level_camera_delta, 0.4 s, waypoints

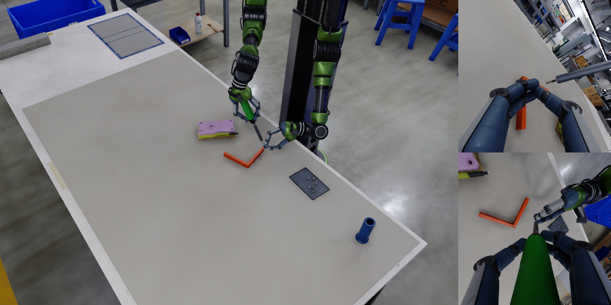R 85 1005 1149, 38 91 -17, 92 -38 4, 19, tips 0 -19 145, 12 17 146, -12 18 146. L 161 1146 1128, -83 31 -46, -53 -67 52, 0, tips 0 3 144, 12 -2 145, -12 -3 146. Base. Camera 1995, 0 73 69, 100 0 0

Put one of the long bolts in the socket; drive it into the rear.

R404504579510504520486t500529485i500479492m500476489 L417502574492543478503t500508501i500492502m500494500 B500500500
